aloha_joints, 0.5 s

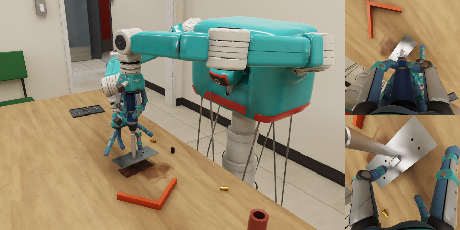R joints 65 36 -66 89 84 -72 138, 461 -72 811, -8 33 -94, 20 -92 -34, 86, tips 0 -49 123, 96 0 109, 0 49 123, -96 0 109. L joints 99 22 -78 74 -82 87 72, 481 -8 960, 2 0 -100, 100 0 2, 24, tips 0 17 121, 18 0 122, 0 -20 122, -19 0 122. Torso joints 407. Base. Camera 860 783 1315, -51 -77 -38, -83 55 1
[1.721, 0.378, -1.365, 1.290, -1.440, 1.517, 1.254, 0.19, 0.000, 0.017, 0.121, 0.018, 0.000, 0.122, 0.000, -0.020, 0.122, -0.019, 0.000, 0.122, 1.133, 0.632, -1.153, 1.562, 1.474, -1.261, 2.417, 0.68, 0.000, -0.049, 0.123, 0.096, 0.000, 0.109, 0.000, 0.049, 0.123, -0.096, 0.000, 0.109, 0.407, 0.000, 0.000, 0.000]

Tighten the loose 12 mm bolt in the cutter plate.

[1.717, 0.375, -1.368, 1.289, -1.441, 1.515, 1.252, 0.07, -0.001, -0.010, 0.102, -0.020, 0.001, 0.090, 0.000, 0.020, 0.089, 0.019, 0.000, 0.090, 1.115, 0.621, -1.162, 1.539, 1.461, -1.244, 2.398, 0.68, 0.000, -0.049, 0.123, 0.096, 0.000, 0.109, 0.000, 0.050, 0.123, -0.095, 0.000, 0.109, 0.407, 0.000, 0.000, 0.001]
